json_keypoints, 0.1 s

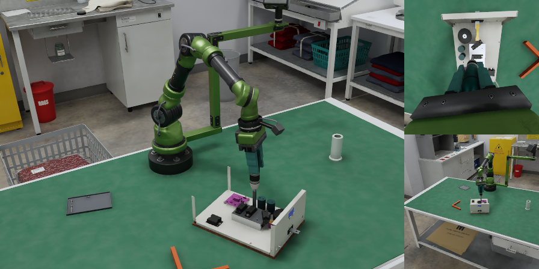R 460 80 200, 11 8 -99, 58 -81 0, 30. Camera 1417 -569 905, -79 40 -46, 47 88 -4
{"arm": {"points": [447.1, 71.1, 319.2, 445.6, 100.8, 200.2, 474.7, 60.1, 200.2]}}

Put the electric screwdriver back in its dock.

{"arm": {"points": [446.2, 71.2, 322.9, 453.8, 88.7, 204.0, 465.5, 72.4, 204.0]}}
